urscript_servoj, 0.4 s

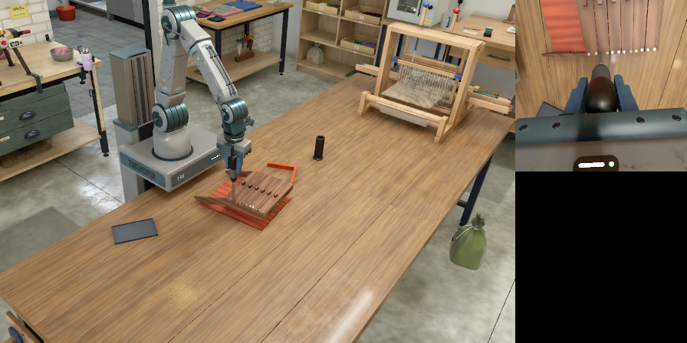R joints 8 8 0 126 3 50 -108, 414 -41 991, -4 5 -100, 99 14 -4, 34. Torso joints 506. Base. Camera 1274 -1060 1863, -50 67 -55, 78 62 4
servoj([0.1457, 0.1375, 0.0017, 2.1934, 0.0593, 0.8673, -1.8919])
rq_move(176)
set_torso([0.506])
set_base([0.000, 0.000, 0.0000])

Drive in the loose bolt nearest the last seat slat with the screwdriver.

servoj([0.1318, 0.1308, 0.0053, 2.2184, 0.0397, 0.8272, -1.8631])
rq_move(199)
set_base([0.000, 0.000, -0.0001])
